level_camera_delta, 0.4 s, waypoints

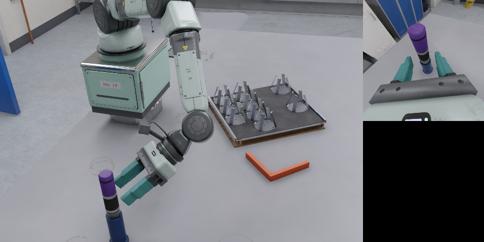R -180 662 788, -80 50 -33, -38 0 93, 56. Camera 812, -4 52 85, 100 7 0

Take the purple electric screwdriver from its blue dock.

R473519487500500500500
